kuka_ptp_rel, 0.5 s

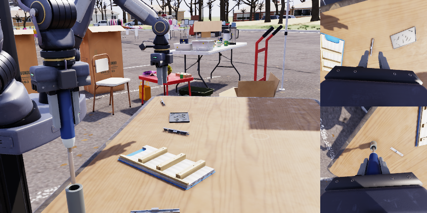R joints -9 14 -35 102 -12 59 21, 394 -388 1030, -1 0 -100, 65 76 -1, 31. L joints -13 28 -27 99 -9 53 -22, 460 293 982, -1 0 -100, 29 96 0, 29. Torso joints 553. Base. Camera 738 -965 1231, -22 94 -27, 98 22 -4

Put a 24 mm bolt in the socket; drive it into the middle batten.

R: PTP_REL {A1 -9.05, A2 -4.46, A3 4.67, A4 0.36, A5 -4.24, A6 7.53, A7 7.80}
R: GRIP(0.0)
L: PTP_REL {A1 19.18, A2 6.33, A3 8.77, A4 -11.40, A5 -1.72, A6 0.33, A7 -40.75}
